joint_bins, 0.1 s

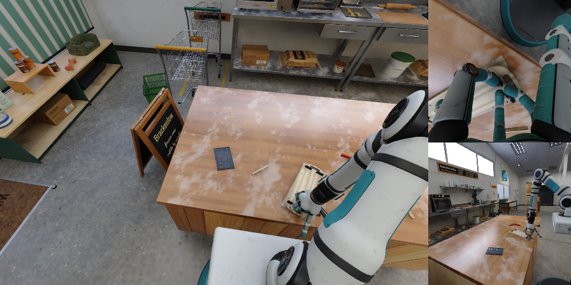R joints 29 39 133 23 8 -118, 371 -160 28, 3 5 -100, 40 91 5, 16, tips 0 -16 132, 111 -36 131, 10 13 132, -10 13 133, -113 -37 129. Torso joints 720. Base. Camera 17 197 900, 61 9 -78, 15 -99 0

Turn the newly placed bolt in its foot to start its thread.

128 128 128 128 128 128 14 128 130 128 128 128 128 127 127 128 129 126 128 128 128 128 128 128 128 128
